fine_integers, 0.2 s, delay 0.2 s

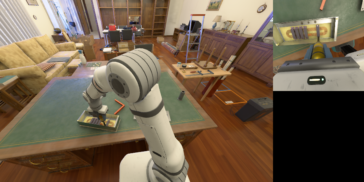R 382 336 147, -1 1 -100, -28 -96 0, 33. Base. Camera 6 139 709, 74 -9 -66, -12 -99 0
38194,33621,14654,-31053,4481,232,3301,0,0,0

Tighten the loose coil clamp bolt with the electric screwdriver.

38199,33623,14734,-31025,4474,235,0,22,0,0
